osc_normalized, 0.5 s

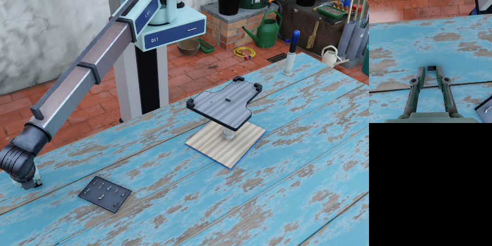R 498 -742 38, -46 4 -89, 5 100 2, 26. Base. Camera 1348 -706 878, -63 42 -65, 55 83 0

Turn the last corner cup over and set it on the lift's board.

[0.018, 0.000, -0.026, -0.015, 0.263, -0.030, 0.46, 0.000, 0.000, 0.000]
